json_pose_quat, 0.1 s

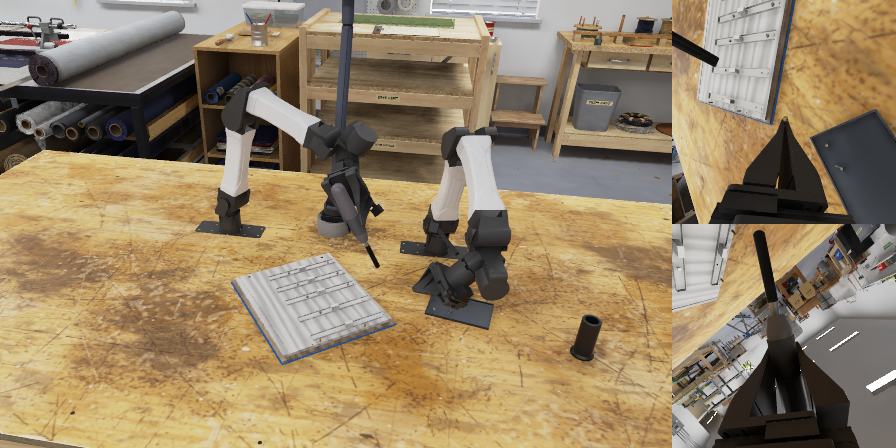R 353 105 221, 94 15 -30, 0 90 45, 31. L 347 252 71, 2 -64 -77, -51 66 -56, 2. Camera 1373 222 798, -86 -14 -49, -17 99 2
{"right": {"position": [0.353, 0.105, 0.221], "rotation": [0.562, 0.132, 0.795, 0.187], "gripper": 0.031}, "left": {"position": [0.347, 0.252, 0.071], "rotation": [0.083, 0.250, -0.906, 0.330], "gripper": 0.002}}

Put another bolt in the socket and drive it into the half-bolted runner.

{"right": {"position": [0.349, 0.112, 0.221], "rotation": [0.571, 0.158, 0.783, 0.190], "gripper": 0.027}, "left": {"position": [0.348, 0.235, 0.075], "rotation": [0.131, 0.352, -0.856, 0.355]}}
